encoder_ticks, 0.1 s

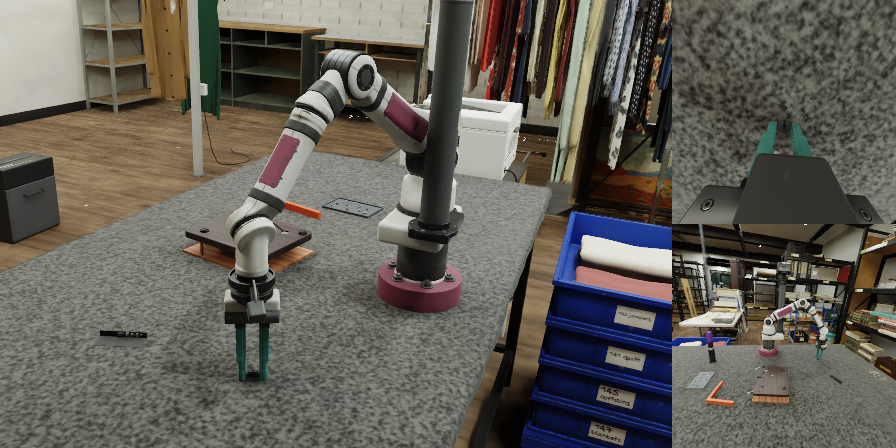R joints -70 50 93 -11 43 119, 148 416 12, 0 0 -100, -87 -50 1, 20. Camera -286 1144 587, 36 -86 -36, -92 -40 4
1248,2615,3105,1924,2543,3403,20

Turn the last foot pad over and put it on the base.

1247,2618,3103,1923,2543,3404,26
